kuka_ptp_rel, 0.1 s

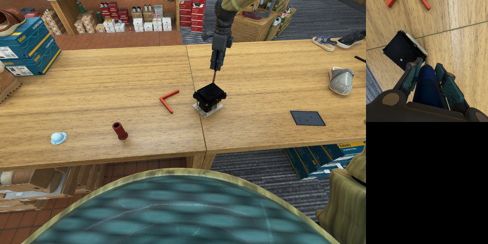R joints 137 11 24 93 -32 -53 -37, 800 -125 222, 1 -3 -100, 93 -36 2, 32. Torso joints 575. Base. Camera 123 4 654, 59 3 -81, 6 -100 0

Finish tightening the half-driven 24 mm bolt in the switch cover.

PTP_REL {A1 0.12, A2 -0.01, A3 -0.01, A4 0.21, A5 0.01, A6 0.09, A7 0.08}
GRIP(0.0)
